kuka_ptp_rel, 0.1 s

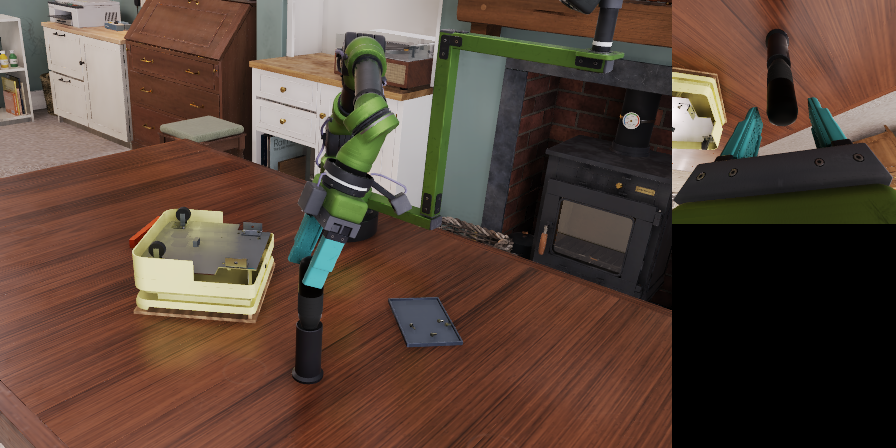R joints -46 42 -5 60 -43 85 51, 465 326 946, 32 -19 -93, 48 87 -1, 60. Camera 1057 870 1362, -70 -59 -40, -66 75 5

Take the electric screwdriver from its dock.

PTP_REL {A1 -0.04, A2 0.28, A3 0.09, A4 1.03, A5 0.31, A6 -1.49, A7 1.15}
